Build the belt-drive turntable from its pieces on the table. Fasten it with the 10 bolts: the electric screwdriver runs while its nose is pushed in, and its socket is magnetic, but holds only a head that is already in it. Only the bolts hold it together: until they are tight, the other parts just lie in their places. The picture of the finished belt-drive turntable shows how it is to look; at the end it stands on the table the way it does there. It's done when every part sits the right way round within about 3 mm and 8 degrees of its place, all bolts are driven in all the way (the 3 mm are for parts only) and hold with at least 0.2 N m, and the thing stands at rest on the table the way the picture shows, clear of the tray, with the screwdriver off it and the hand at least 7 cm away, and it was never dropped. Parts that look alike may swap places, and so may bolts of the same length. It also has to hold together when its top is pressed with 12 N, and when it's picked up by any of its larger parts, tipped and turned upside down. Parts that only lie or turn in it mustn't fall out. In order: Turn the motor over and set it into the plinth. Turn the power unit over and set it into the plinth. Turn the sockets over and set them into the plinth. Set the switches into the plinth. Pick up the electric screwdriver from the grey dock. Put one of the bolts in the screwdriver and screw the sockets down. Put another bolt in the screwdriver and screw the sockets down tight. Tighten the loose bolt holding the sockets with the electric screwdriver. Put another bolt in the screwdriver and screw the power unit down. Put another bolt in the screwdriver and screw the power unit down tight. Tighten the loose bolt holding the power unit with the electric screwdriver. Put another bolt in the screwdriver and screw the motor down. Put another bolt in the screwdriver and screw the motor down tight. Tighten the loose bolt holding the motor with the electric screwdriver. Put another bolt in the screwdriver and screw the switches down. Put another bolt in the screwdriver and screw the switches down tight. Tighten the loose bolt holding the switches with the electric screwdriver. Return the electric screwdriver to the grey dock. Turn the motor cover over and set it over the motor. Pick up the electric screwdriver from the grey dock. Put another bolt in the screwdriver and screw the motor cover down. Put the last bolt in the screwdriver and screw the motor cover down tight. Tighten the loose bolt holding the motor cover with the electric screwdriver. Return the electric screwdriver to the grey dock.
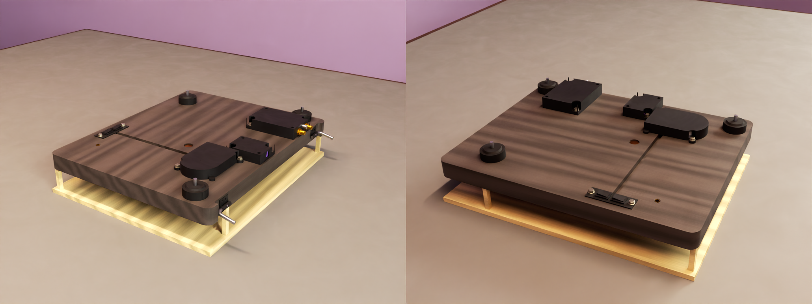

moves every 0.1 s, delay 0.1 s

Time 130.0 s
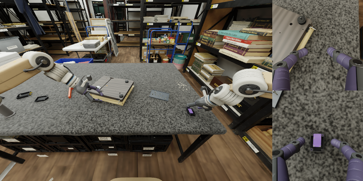C539 R587613344506588548600497492054t500465646i500536647e621532274 L443598352562578513520501402040t500528646i500471647e386543291 E500539

Rt500499500i500499500
Rt500496501
hold
Rt500498500
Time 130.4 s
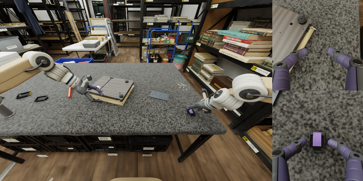C539 R587616343507586550600497491046t500468646i500531646e622533273 L444598351562578513520501402040t500528646i500471647e386543291 E500539

hold
hold
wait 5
R499504499
R499512499
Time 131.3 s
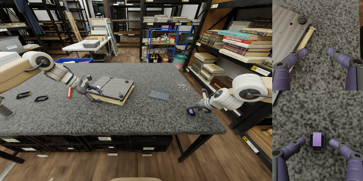C539 R587616343507586550600497491050t500466646i500533646e622533273 L444598351562578513520501402040t500528646i500471647e386543291 E500539

R500515499
R500513499
R500508499
hold
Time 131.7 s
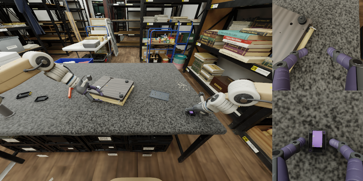C539 R587622343507587550600497491050t500466646i500533646e622536274 L444598351562578513520501402040t500528646i500471647e386543291 E500539

R500500498
hold
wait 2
Rt500505500i500495500
hold
